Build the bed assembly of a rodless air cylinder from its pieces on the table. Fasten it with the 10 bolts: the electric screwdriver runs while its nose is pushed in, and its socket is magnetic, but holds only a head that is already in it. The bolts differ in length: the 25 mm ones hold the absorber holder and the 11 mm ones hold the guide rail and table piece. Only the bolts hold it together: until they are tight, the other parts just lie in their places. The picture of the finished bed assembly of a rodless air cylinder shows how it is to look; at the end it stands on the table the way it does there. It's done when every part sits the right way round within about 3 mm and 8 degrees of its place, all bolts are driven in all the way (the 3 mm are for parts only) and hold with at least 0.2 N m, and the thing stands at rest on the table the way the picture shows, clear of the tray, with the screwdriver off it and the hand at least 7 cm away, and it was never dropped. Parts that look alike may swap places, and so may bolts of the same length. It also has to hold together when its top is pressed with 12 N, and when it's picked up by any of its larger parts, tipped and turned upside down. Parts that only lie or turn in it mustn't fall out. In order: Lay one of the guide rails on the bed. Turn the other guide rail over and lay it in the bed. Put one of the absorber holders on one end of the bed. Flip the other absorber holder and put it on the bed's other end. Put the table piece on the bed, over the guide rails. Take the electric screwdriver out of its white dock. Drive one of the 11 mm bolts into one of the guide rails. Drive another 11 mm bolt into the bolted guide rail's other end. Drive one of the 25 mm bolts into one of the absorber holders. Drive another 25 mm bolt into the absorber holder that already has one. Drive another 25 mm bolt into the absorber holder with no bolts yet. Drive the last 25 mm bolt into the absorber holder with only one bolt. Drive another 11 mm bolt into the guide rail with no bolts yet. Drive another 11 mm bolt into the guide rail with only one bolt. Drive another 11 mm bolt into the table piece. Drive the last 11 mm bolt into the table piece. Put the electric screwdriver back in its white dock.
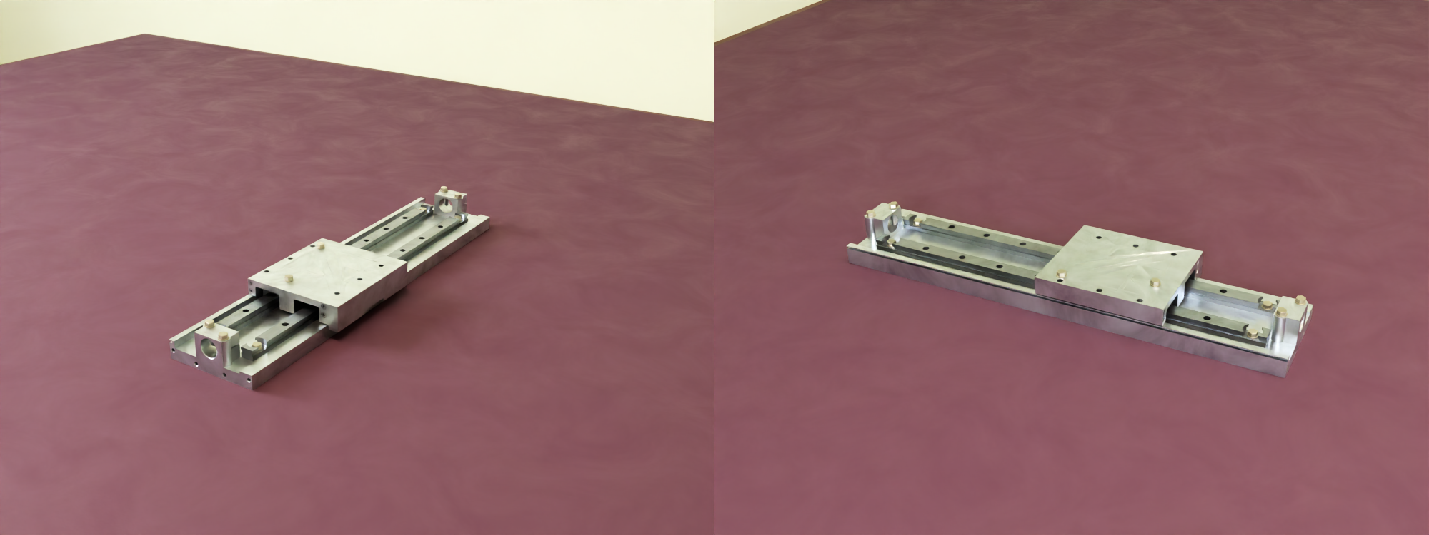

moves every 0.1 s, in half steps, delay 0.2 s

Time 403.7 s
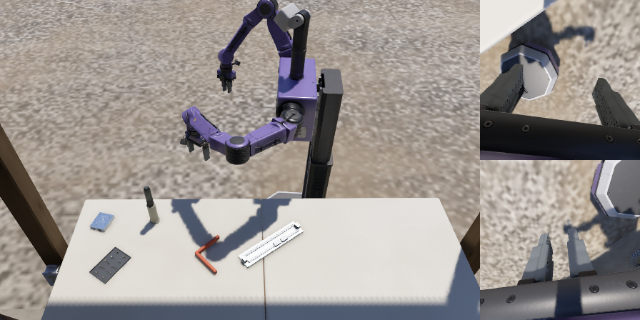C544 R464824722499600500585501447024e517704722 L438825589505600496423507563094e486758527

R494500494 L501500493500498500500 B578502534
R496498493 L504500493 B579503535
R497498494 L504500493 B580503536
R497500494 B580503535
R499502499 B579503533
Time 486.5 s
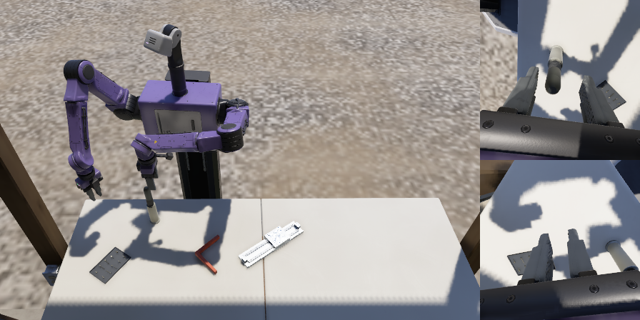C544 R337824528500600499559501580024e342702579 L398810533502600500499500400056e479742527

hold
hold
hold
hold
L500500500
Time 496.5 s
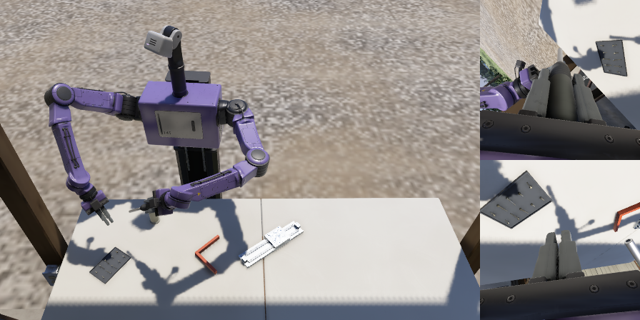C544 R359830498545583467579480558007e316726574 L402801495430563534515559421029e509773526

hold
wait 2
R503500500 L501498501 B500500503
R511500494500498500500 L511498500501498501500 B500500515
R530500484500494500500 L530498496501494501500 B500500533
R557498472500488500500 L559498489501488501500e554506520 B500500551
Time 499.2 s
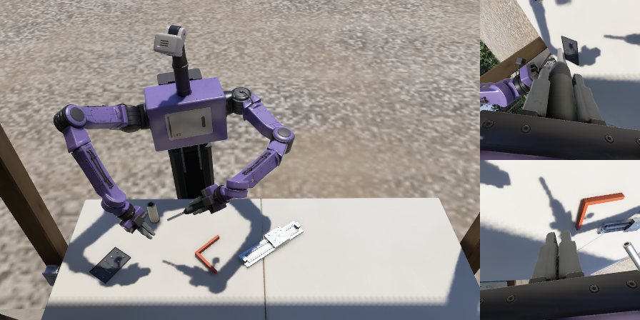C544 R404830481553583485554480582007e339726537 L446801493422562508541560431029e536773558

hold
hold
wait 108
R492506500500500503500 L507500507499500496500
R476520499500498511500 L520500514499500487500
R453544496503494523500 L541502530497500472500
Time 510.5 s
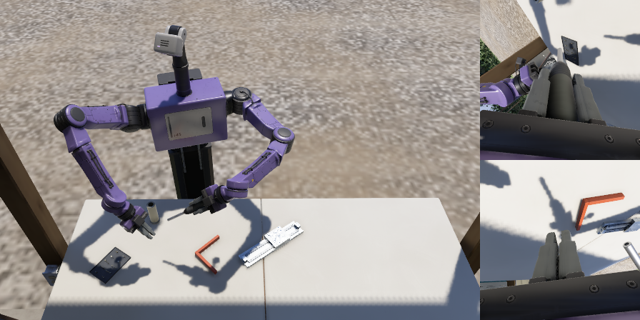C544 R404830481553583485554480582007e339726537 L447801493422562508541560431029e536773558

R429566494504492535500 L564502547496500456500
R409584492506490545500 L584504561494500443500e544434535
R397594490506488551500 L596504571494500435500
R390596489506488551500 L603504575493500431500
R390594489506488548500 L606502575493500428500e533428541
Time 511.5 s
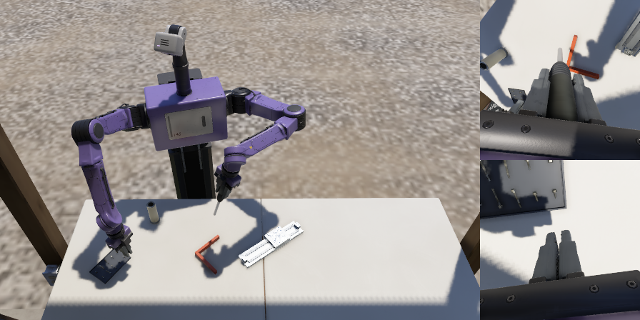C544 R372860477511599495549499587007e356735523 L478803514483599501569513429029e549749572

hold
hold
hold
L501498501
hold
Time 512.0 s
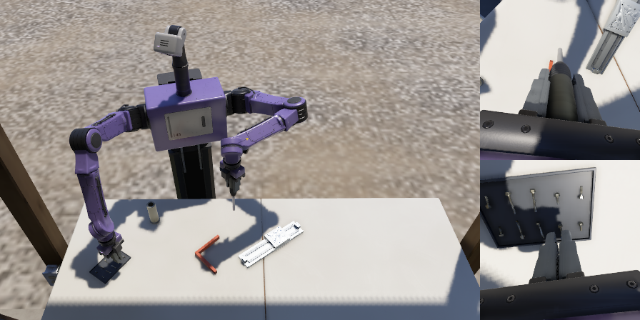C544 R363865476508600495548500588007e353739523 L485803520501600500570499428029e549746574

hold
hold
hold
hold
hold
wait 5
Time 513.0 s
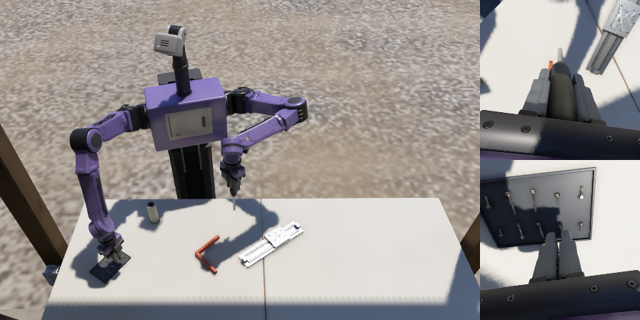C544 R363866476508600495548500587007e353739523 L486803520501600500570499428029e549746574

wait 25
Re484504504
Re463510509
Re443518514
Re432526520
Re428532524
R500500500e425540527
Re425546530
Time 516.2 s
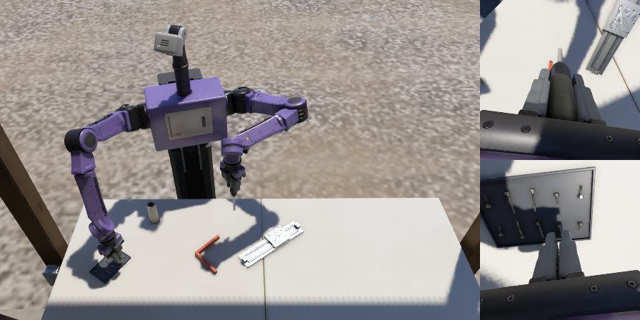C544 R363866476508600495548500588007e344743525 L486803520501600500570499428029e550746574

Re425554533
Re428562535
Re434566538
Re449558531
hold
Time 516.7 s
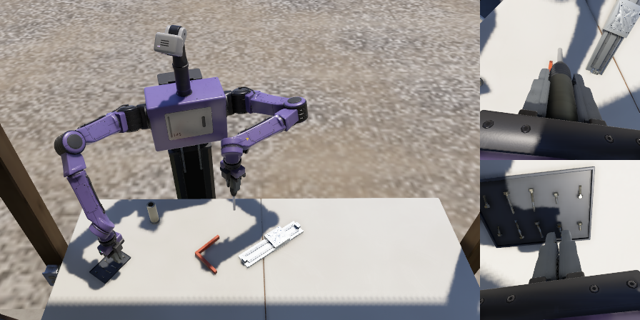C544 R364866476508600495548500588007e329753532 L486803520501600500570499428029e550746574

R499498499
hold
hold
hold
hold
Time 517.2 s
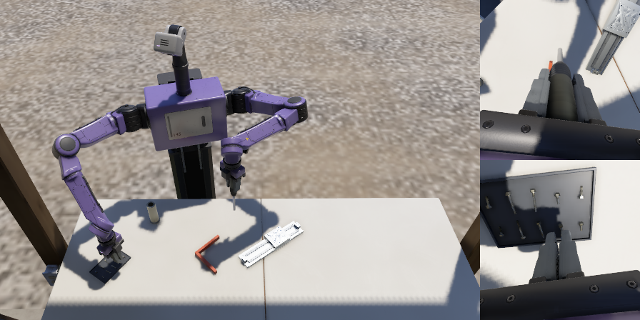C544 R363865476508600495549500587007e325758534 L486803520501600500570499428029e550746574

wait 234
R506510500494504492500
R513524499489508480500
R513532499487508479500
R510528499
R504518499
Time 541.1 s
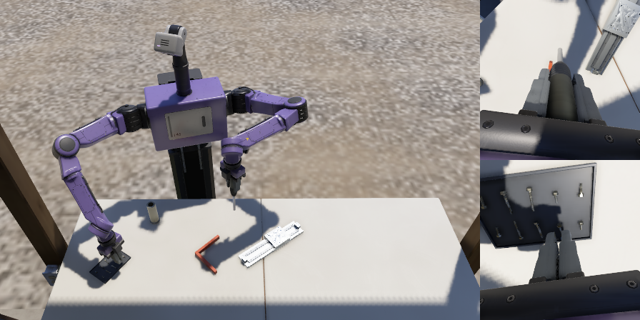C544 R365868476515598491551500586007e324760536 L486803520501600500570499428029e550746574

R503512500
R501508501
R500506500
hold
hold
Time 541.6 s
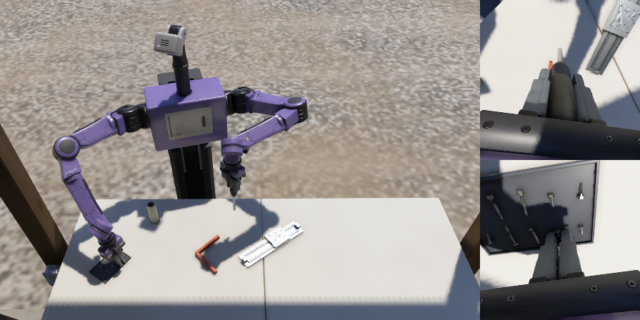C544 R365871476518598489552501586007e324761535 L486803520501600500570499428029e550746574

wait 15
R499502501500500500493
hold
hold
hold
hold
hold
hold
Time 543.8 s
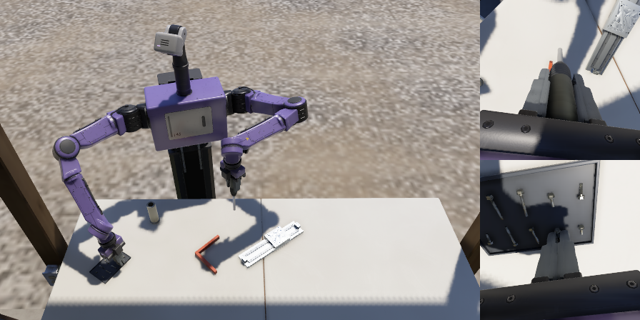C544 R365871476518598489552500586002e324761535 L486803520501600500570499428029e550746574

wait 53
R500502500
R500490500 L496500499
R501472501501502499500 L490500499
R520454511507510496500 L482502499500498500500
R545446525520522491500e497482506 L480502500500496500500
R574456539533534487500 L476504501
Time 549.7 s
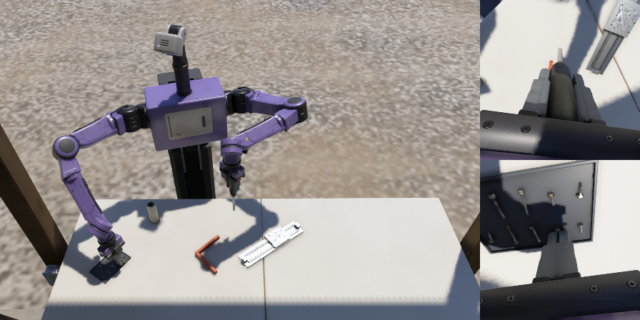C544 R366868476518598489553500585002e323760537 L484803519501600500570499429029e549746573

R595472546542544486500 L475504500500494500500
R608484551551548486500 L467506499500494500500
R613490554554550489500 L463508497500494500500
R613490556555552490500e556504455 L459508499500494500500
R616490556555552493500 L458508500500494500500
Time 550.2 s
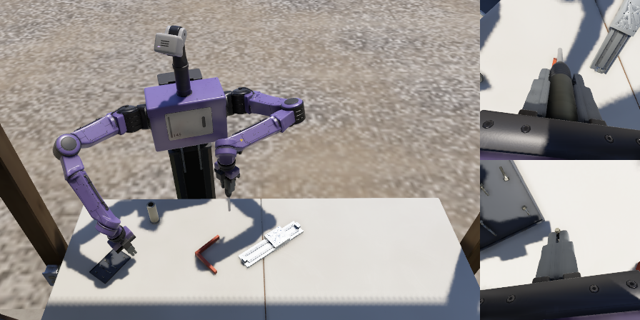C544 R383862485526596510573474563002e329757531 L479805519501600500573499431029e545745570

R613490556557550494500 L456506501500494500500
R613488556559548497500 L456506501500494500500e474500475
R613488556559546500500 L455506500
R615488555561546504500e568524463 L456508499500496500500
R615488555561544507500 L458508500e472500477
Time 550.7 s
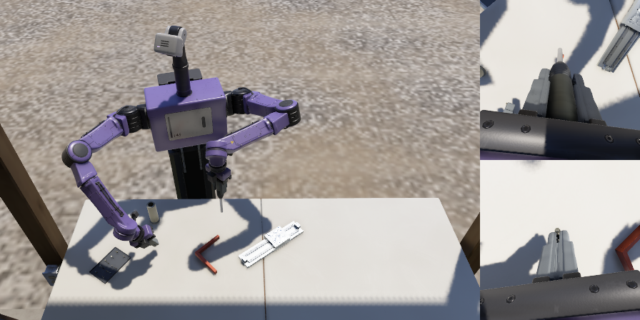C544 R406860497537586535587455520002e341759523 L470806519501600500575499434029e540744565

R615488555562542508500 L462508501
R612488555562540511500 L462508501499498501500
R612484552564538513500 L463504500
R612482552564536515500 L466504500
R610486554564532518500 L470504499
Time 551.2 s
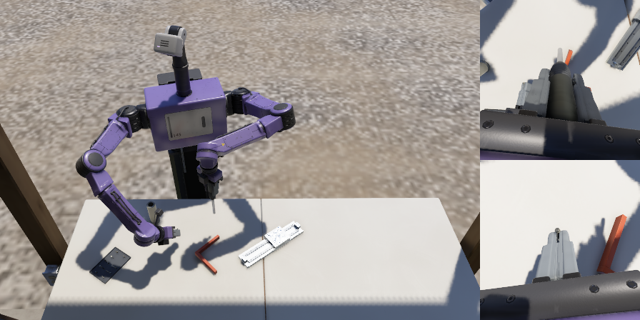C544 R429857507545569557589462475002e355765517 L462808519501600500576499436029e534744560

R608486551562528520500 L475504500
R602488548562526520500 L477504500
R586490541552520518500 L480502500
R567492532540516514500 L483502500
R542494520525510508500 L486500500
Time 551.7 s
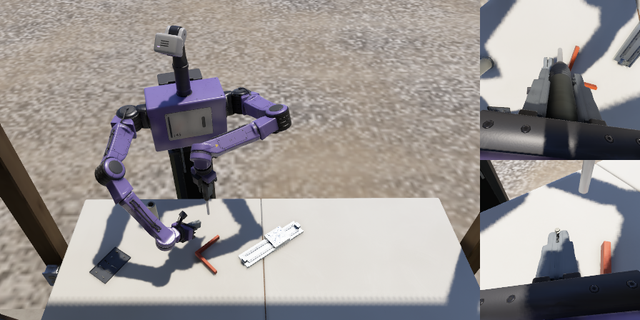C544 R450854517550547573585492447002e372774515 L457809519501600500577499436029e530743558

hold
hold
R501500501
hold
hold
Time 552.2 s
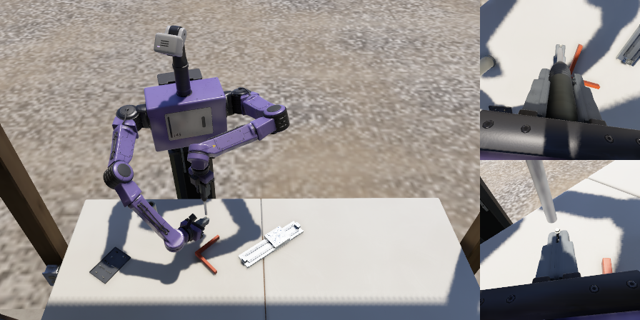C544 R456853520552540576582501443002e376777515 L455810519501600500577499436029e529743557

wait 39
L501500501
L501504501e503510497
L503510503
L504514504
L504518504
L504516504
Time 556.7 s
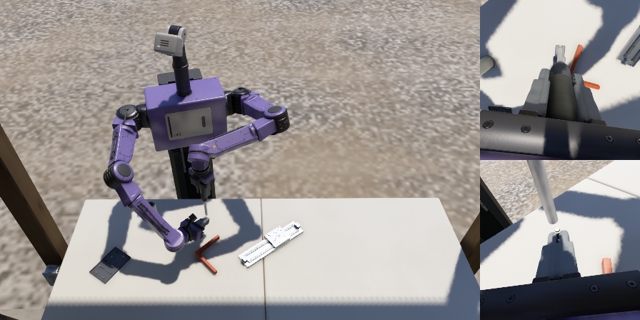C544 R456853520552540576582501443002e376777515 L455811519501600500577499436029e530745557

L501514501
R500498500 L500510500
L499508501
hold
L500504503
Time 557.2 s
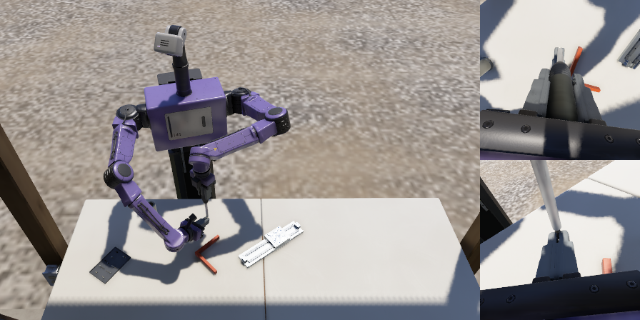C544 R456853520552540576582501443002e376777515 L456814519501600500577499436029e530746557

hold
L500504500501502499500
L500502500501506499500
L500502500501508499500
L500500500500510500500
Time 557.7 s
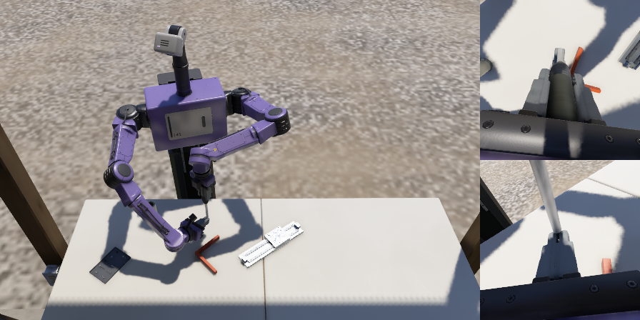C544 R456853520552540576582501443002e376777515 L456815519501600500576499435029e530747556

L500500503500510500500
L500500503500508500500
hold
L500498500
hold
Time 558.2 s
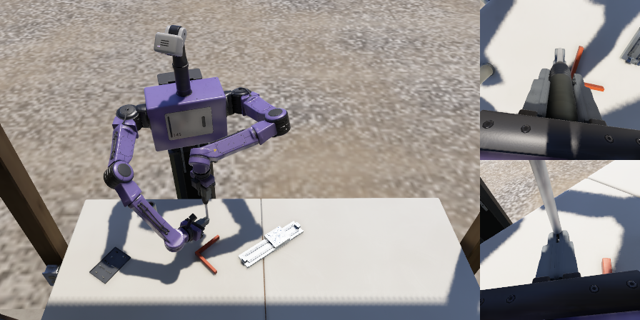C544 R456853520552540576582501443002e376777515 L456815519501600500572499431029e530747556

hold
hold
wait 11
R499500501500500500514
R499500501500500500507
R499500499
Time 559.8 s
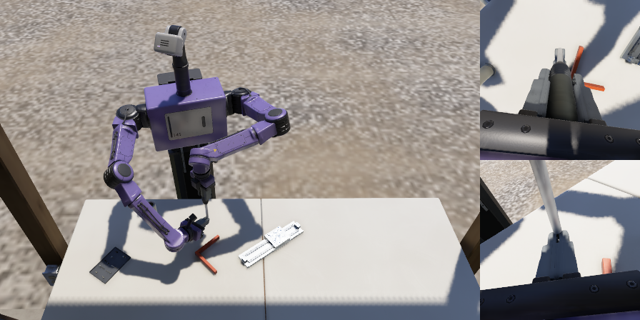C544 R456853520552540576582501443004e376777515 L456815519501600500572499430029e530747556

R490494487
R479488473 L501498501
R458484460489496497500 L516492501
R436486453476492493500 L537488500e528502517
R418494455459484487500 L574488497
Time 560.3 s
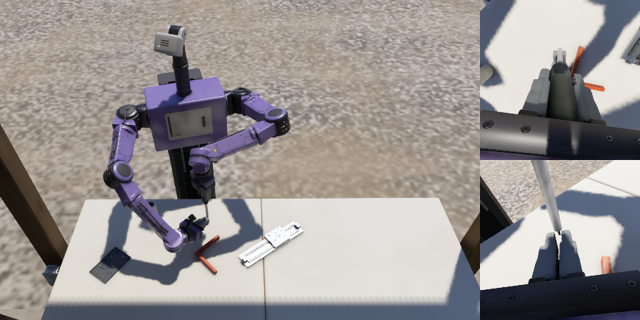C544 R454852517552540576582501443008e375776515 L456815519501600500572499430029e530747557

R407502461446478483500e428450502 L606496496e574516551
R400508465439470482500 L632504493
R397508468436466485500 L644508491e586526572
R394508468436464485500 L648508493
R391508468436462487500e421452523 L650508494e574528579
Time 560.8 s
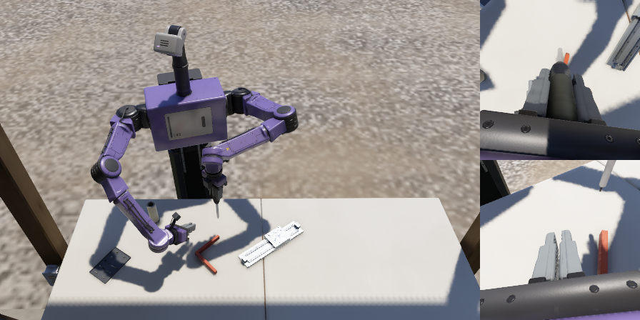C544 R437852509547558566588477458008e361766516 L473815518501600500572499430029e544750567

R390510466438458489500 L648510495
R391508465441456492500 L648510495
R392508463441454494500 L650508494
R392508463442452496500 L651510493e541526572
R392506463443450500500 L651510493
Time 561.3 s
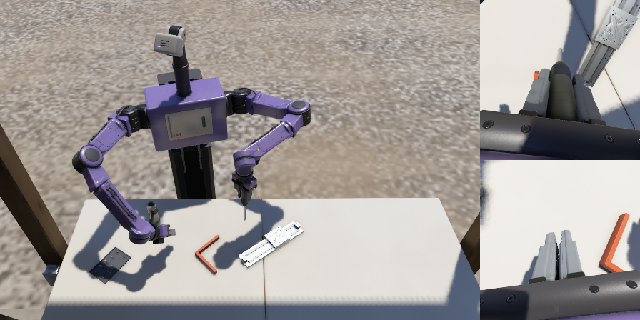C544 R415854502538580548591459497008e346757521 L503817517501600500572499430029e557755583

R391506465445448502500 L648512493
R391504462448448504500e435484543 L648510493
R391506462449446509500 L646512493e517518542
R390504463452444511500 L637520493
R390506466452444514500 L622532494
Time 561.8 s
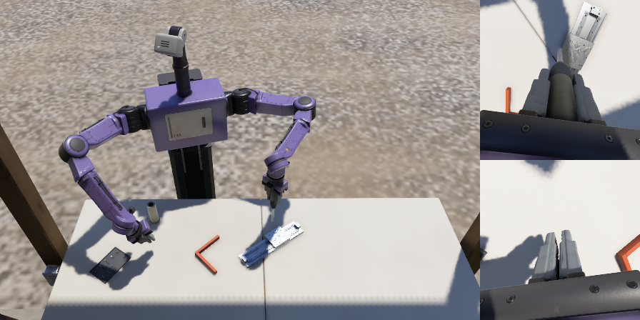C544 R393856494525594524583466544008e332753529 L533819515501600500572500430029e563759594

R388508465455446517500 L596540497
R387514463459450518500 L569538498
R390530463469460514500 L538526499
R398544466480474511500
R417548473 L504504499
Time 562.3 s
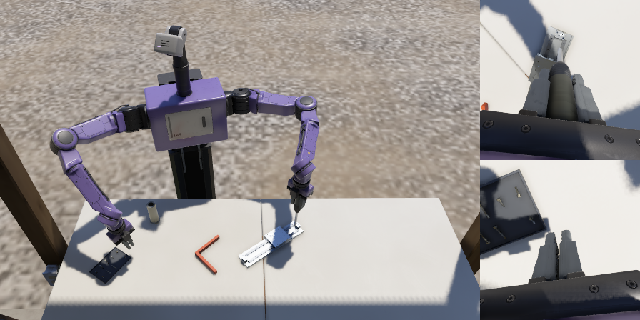C544 R371857487511599500562493578008e321754539 L554826514501600500572500430029e564762597

R438540480
R463524489
hold
L499498501
hold
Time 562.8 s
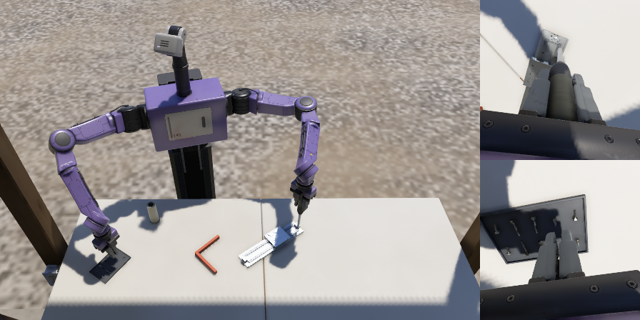C544 R357865482508600495555500583008e319757540 L555827514501600500572499430029e564762597

hold
hold
R499500501
hold
hold
hold
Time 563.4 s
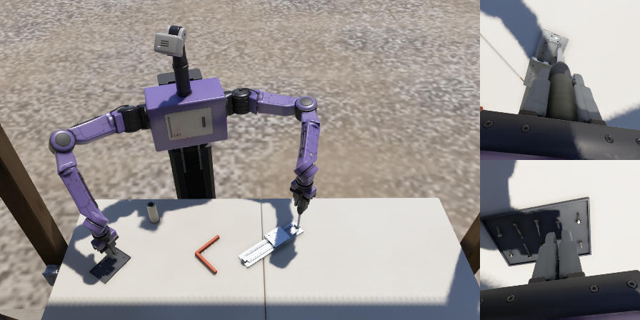C544 R356865482508600494555500583008e319757540 L555827514501600500572499430029e564762597

R500500500
hold
hold
hold
hold
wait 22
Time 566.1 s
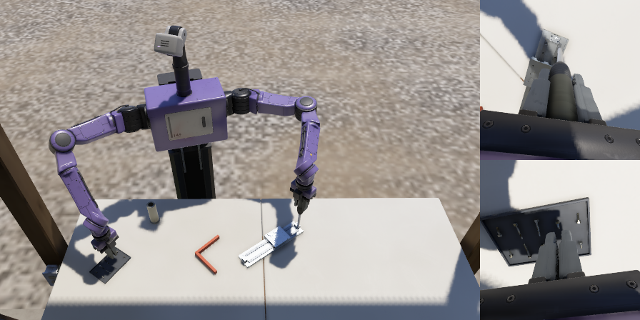C544 R356865482508600494555500583008e319757540 L555827514501600500572499430029e564762597

hold
hold
hold
hold
hold
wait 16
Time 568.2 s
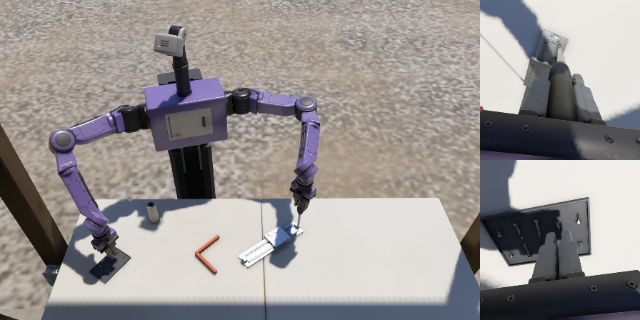C544 R356865482508600494555500583008e319757540 L555827514501600500572499430029e564762597

hold
hold
hold
hold
hold
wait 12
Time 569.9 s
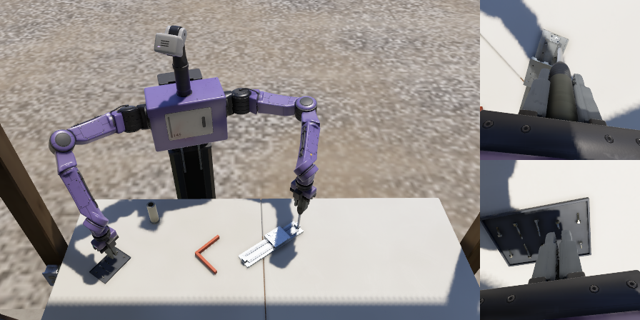C544 R356865482508600494555500583008e319757540 L555827514501600500572499430029e564762597

hold
hold
hold
hold
hold
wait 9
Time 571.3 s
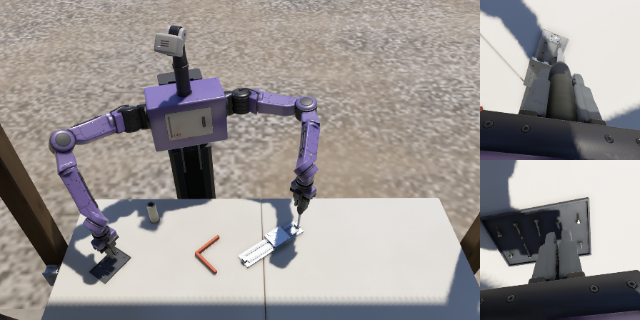C544 R356865482508600494555500583008e319757540 L555827514501600500572499430029e564762597

hold
hold
hold
hold
hold
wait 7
